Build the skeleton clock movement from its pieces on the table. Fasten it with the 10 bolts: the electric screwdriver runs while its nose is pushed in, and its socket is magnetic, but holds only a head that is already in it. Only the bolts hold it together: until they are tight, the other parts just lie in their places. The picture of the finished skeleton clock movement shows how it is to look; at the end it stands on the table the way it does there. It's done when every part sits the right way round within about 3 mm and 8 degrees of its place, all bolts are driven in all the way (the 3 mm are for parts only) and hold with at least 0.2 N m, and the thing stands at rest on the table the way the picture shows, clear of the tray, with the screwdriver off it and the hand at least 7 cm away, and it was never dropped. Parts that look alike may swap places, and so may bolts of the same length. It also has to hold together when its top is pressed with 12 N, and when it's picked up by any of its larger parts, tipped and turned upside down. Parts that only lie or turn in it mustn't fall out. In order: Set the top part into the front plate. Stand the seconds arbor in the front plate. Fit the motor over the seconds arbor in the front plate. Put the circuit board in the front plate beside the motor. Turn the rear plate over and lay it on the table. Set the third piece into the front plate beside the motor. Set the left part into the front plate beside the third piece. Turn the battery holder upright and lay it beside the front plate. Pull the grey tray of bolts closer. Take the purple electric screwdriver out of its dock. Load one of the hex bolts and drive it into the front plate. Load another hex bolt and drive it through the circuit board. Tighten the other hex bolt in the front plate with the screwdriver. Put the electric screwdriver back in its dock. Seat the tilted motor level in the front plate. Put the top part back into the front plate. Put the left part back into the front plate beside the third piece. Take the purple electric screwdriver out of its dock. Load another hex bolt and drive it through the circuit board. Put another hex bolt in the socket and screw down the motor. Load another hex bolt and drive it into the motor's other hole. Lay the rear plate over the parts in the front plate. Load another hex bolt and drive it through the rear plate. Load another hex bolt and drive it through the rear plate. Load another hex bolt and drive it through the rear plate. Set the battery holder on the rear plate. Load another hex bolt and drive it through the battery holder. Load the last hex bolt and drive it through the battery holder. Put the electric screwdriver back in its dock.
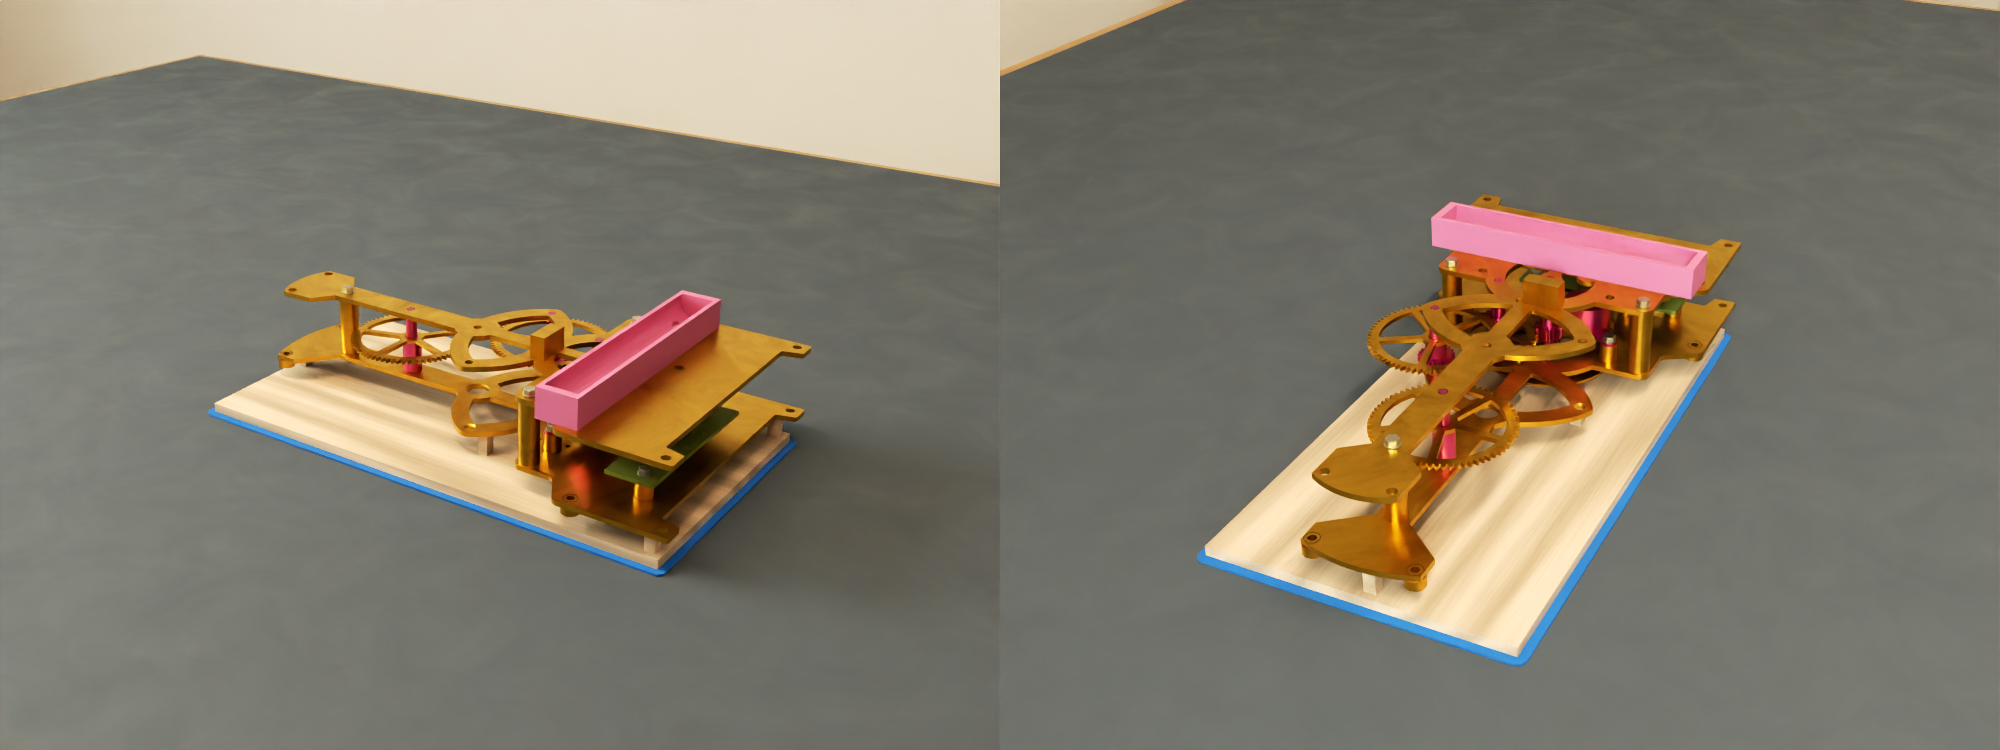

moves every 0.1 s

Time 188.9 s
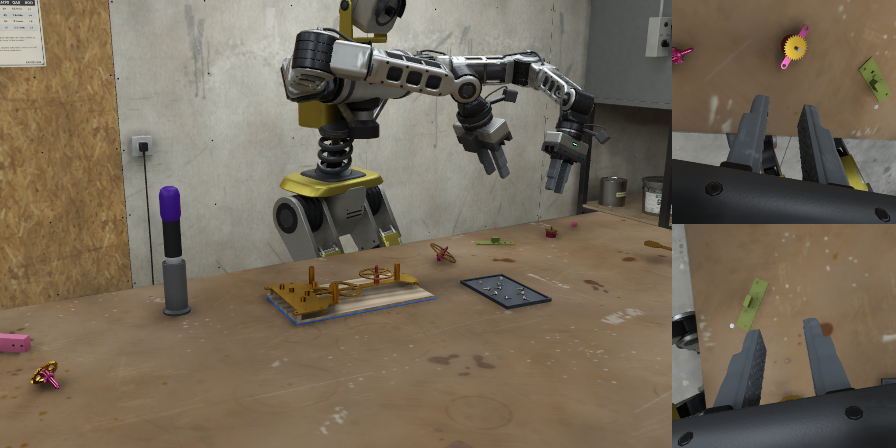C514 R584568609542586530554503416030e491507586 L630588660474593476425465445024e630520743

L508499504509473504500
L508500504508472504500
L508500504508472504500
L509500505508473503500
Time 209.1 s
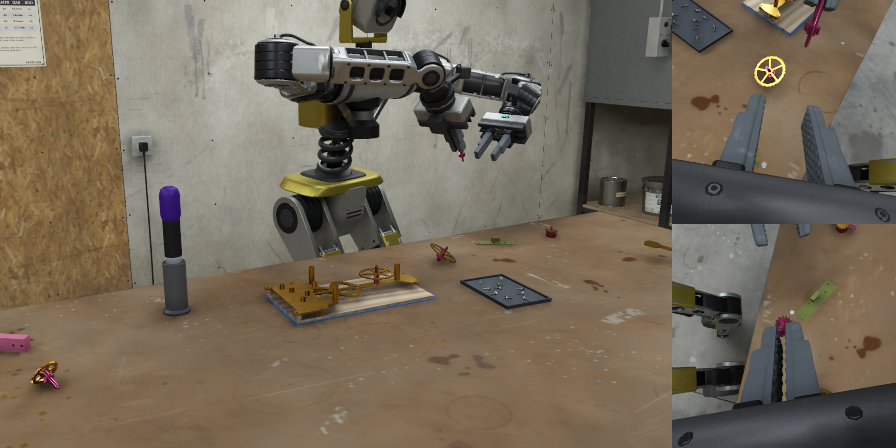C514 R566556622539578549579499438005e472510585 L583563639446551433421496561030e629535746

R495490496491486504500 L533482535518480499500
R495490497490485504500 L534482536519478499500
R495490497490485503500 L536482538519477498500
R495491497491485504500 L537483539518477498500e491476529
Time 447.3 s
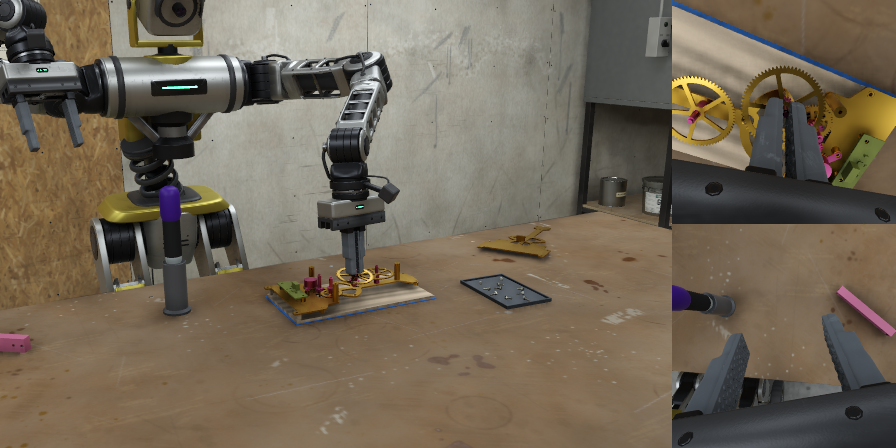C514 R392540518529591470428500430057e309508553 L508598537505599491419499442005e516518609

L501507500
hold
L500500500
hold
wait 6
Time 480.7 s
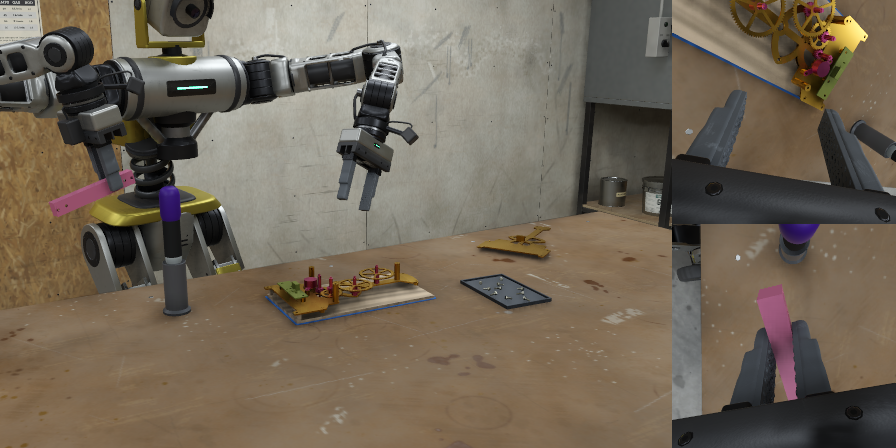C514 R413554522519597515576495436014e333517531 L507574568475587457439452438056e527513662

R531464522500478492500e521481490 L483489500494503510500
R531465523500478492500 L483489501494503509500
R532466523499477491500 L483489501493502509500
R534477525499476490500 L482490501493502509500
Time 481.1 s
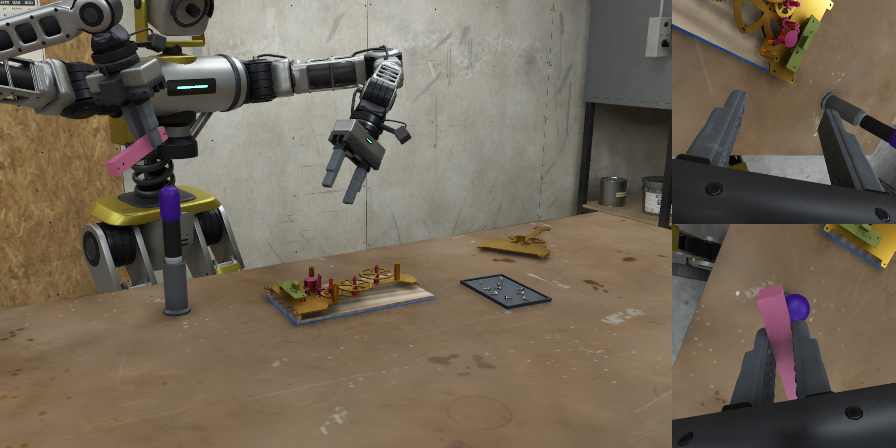C514 R427539532525594522592484466014e343509526 L499569568462578450444438445056e527516666

R537493528498475489500 L483490501494503509500
R537509529497476488500e522496493 L484489501494503509500
R536521527496478488500 L485489501494502509500
R536527526496480488500 L485491501495502509500
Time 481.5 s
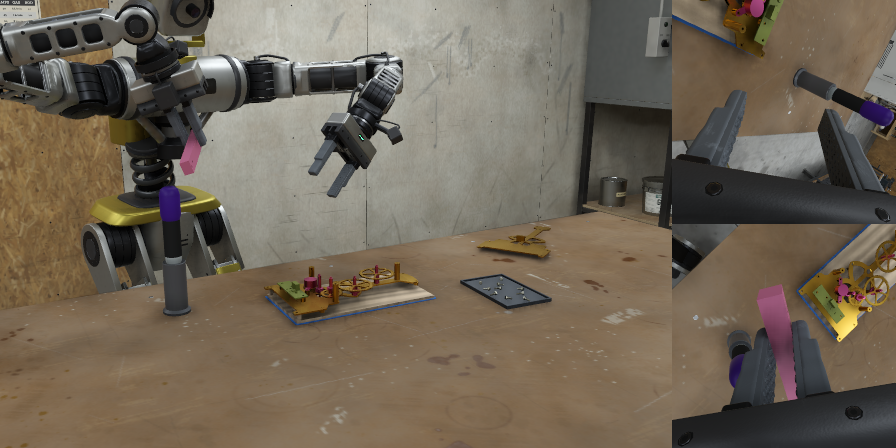C514 R443544544531591527594467501014e354507523 L492564569450567445451426453056e528519670

R537529527496480488500 L486494499496502508500
R536529527496480488500 L487497498497502506500
R534529528496480488500e530508494 L487498498497502504500
R534528528496480488500 L488500497497501504500
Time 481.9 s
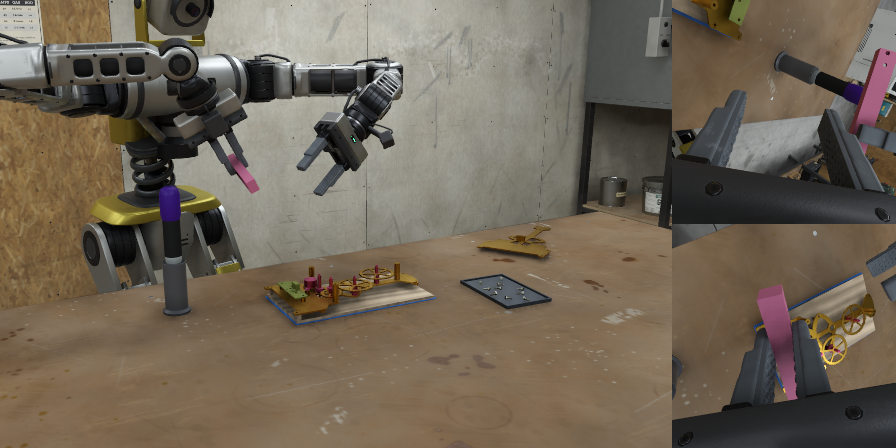C514 R459557557538587533583453531014e366510520 L487563568444560444456420458056e528522670

R535527528496481489500 L490500496498501504500
R533525525496483490500 L492502497499501502500
R527521520496485491500 L494502496
R520517514497488492500 L495504497
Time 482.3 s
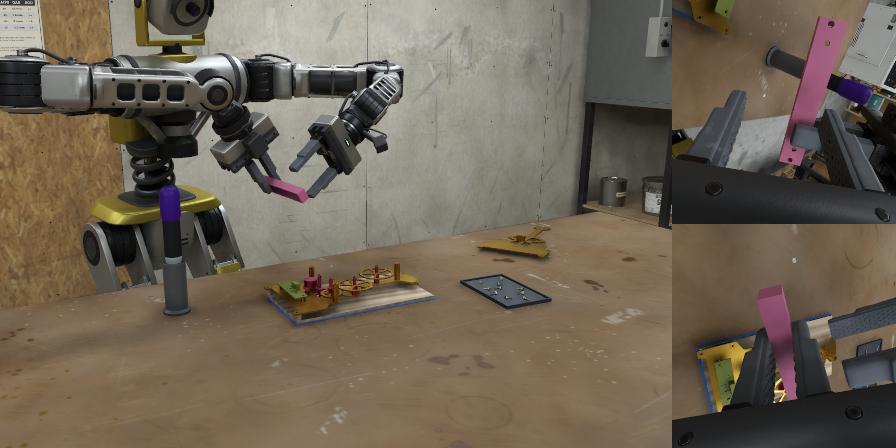C514 R472566567540583538565445552014e381516519 L483564566442558443458418460056e528524668

R515513509498491495500e515507502 L496504496
R509508505499495497500 L497503497e500501497
hold
L499498500499500500500
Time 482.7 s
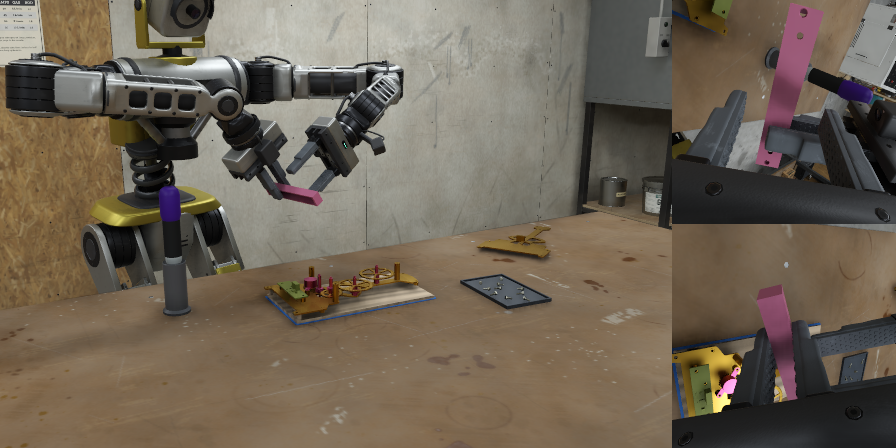C514 R475569569541582540559443557014e386517520 L482565565442558443458418460056e528524667

hold
hold
R500500500
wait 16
L498502498500500501478
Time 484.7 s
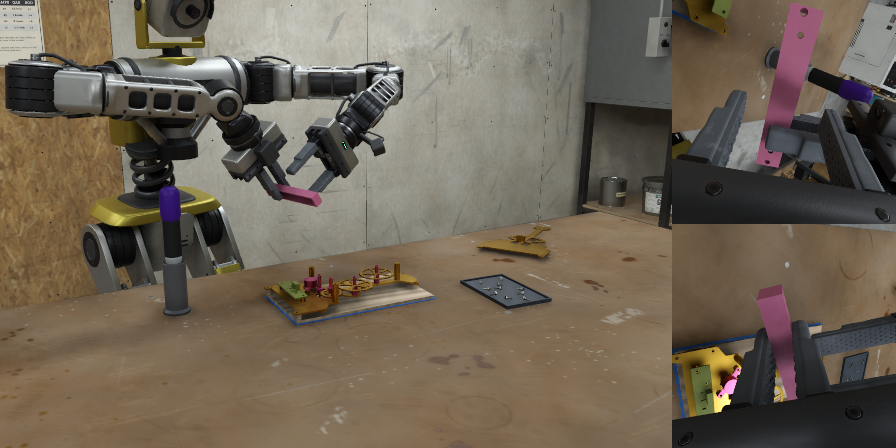C514 R475569569541582540559443557014e385517520 L482565565442558443458418460056e528524667

L494506494499501503500
L492508491498501503500
L492508492
L494505495
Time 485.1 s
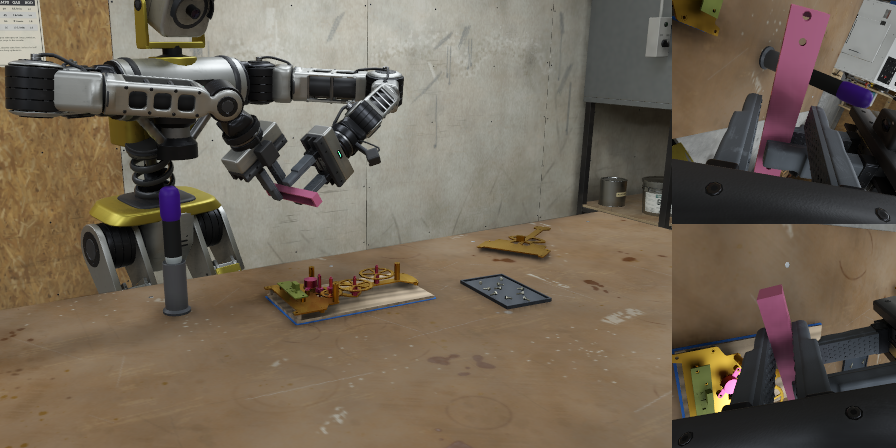C514 R475569569541582540559443557014e385517520 L479568562439555442461416462034e527528664

hold
hold
L500500500500500500466
L500500500
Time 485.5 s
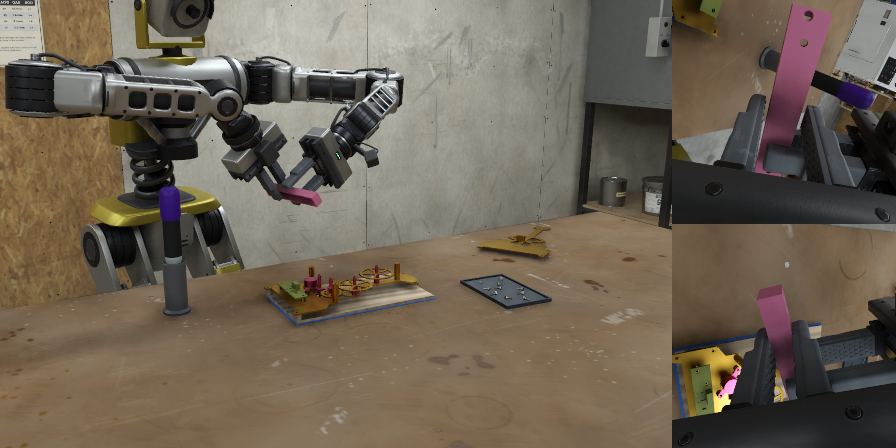C514 R475569569541582540559443557014e385517520 L479568562439555442461416462029e527528663

hold
hold
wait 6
R500500500500500500519
hold
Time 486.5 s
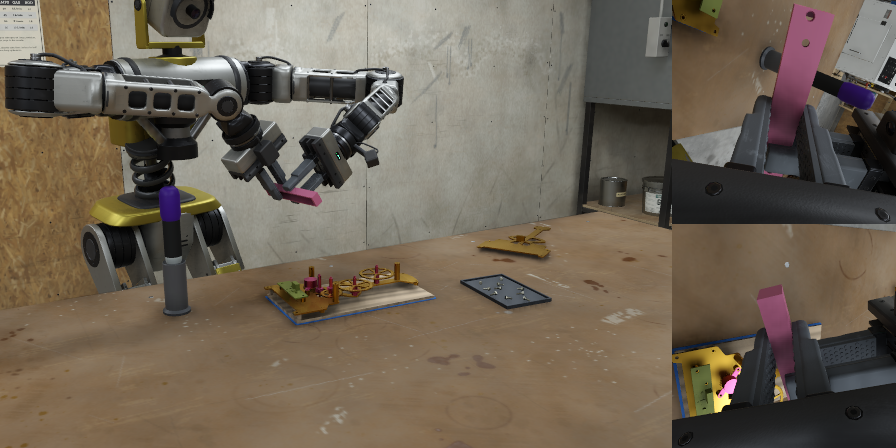C514 R475569569541582540559443557029e385517520 L479568562439555442461416462021e527528663

hold
hold
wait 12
R499498499 L501499502
R492487493500501500500 L507498508500502497500
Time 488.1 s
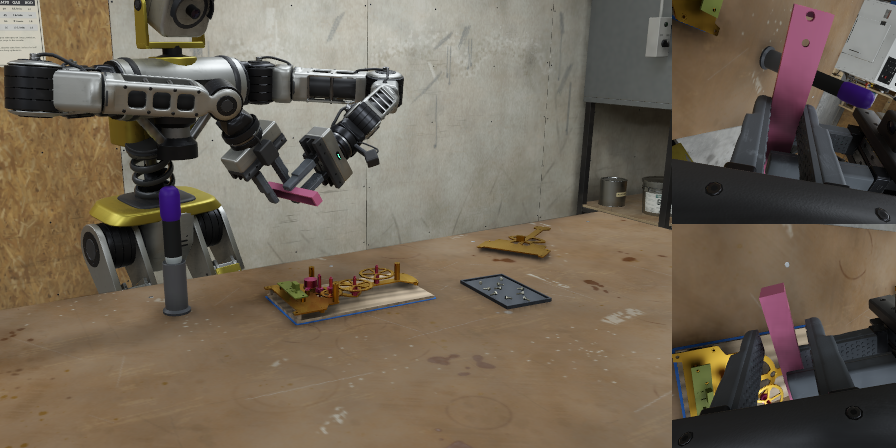C514 R474568568541582540559443557033e385517520 L479568562439555443460416462021e527528664

R485476486501504501500 L511497513500505493500
R479474480503514505500 L508502514499509488500
R476477476506524509500 L503509513499512485500
R476484476508530511500 L501514511500514483500
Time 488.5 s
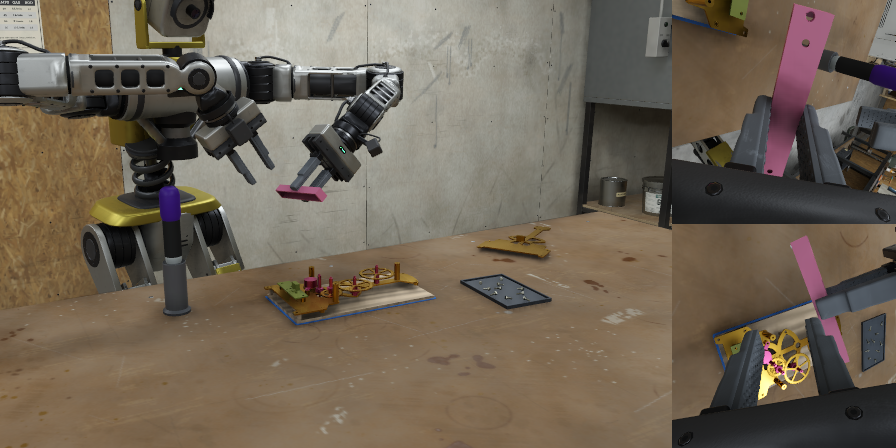C514 R465558559544583533576446536033e374513519 L482570568443566450440426470021e528525666

R478490478508533512500 L500517510500515481500
R479493479508535512500 L501518509499515481500
R478493480508535512500e478489505 L501518510499515481500
R478492480509535510500 L501517510500515481500e499488490
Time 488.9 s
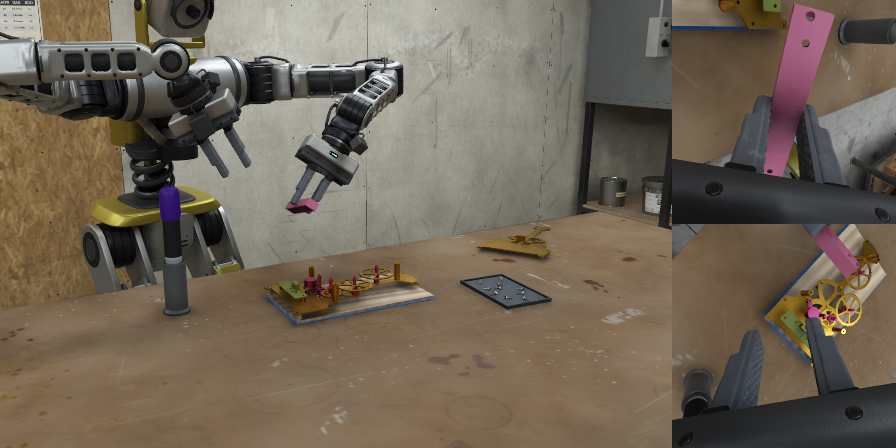C514 R455554550543588521590459485033e363508521 L483578573454580462417446488021e527522663

R479491480509536509500e478493505 L500517510500515481500
R480492479508536507500 L500517510501516482500e498490488
R480493479508537506500 L501518511502517484500
R479491479508537504500 L501515511504518485500
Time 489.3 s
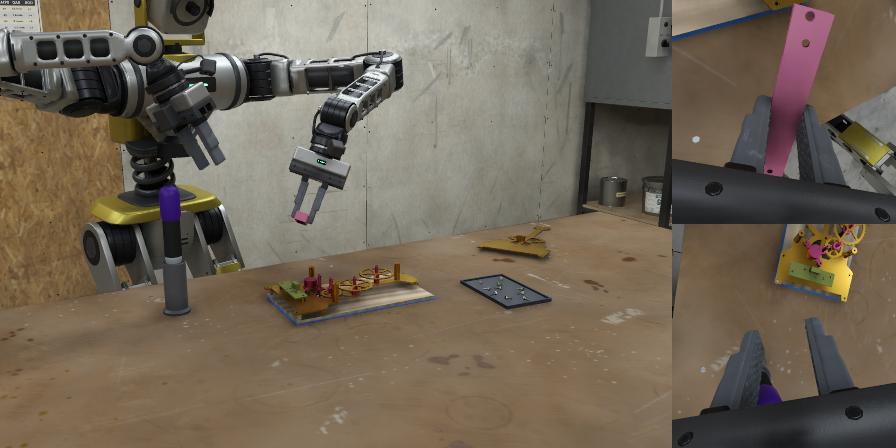C514 R448551542543590510575471440033e353506523 L483584576467590471406467507021e527518658

R478492479508537504500 L499516512505519486500
R478491479508537504500 L500515512505519487500
R478491479508537502500 L501516512505519487500
R479492479507537500500 L501516511505519487500
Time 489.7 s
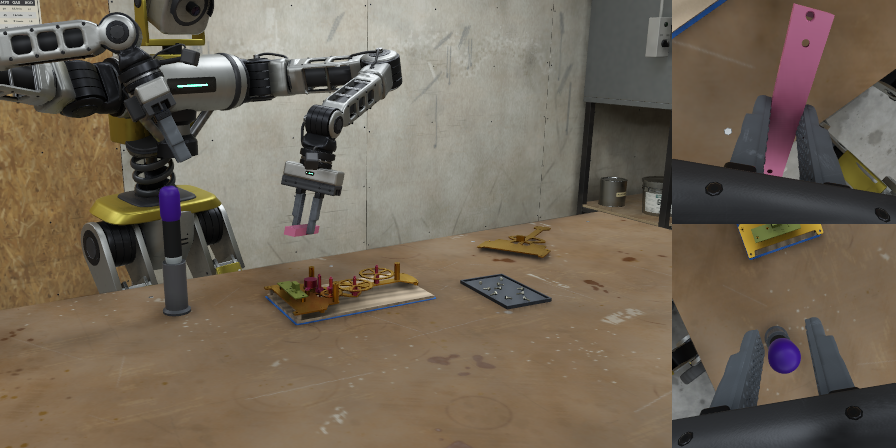C514 R437547532541591496525484405033e344507526 L483592582482598488407487535021e525517651

R479492479507537498500 L501517510506518487500
R479492479507536497500 L501520508505516488500e492497480
R480491480507535497500e485504508 L501522506504514490500
R482492483506531498500 L500524505503510493500
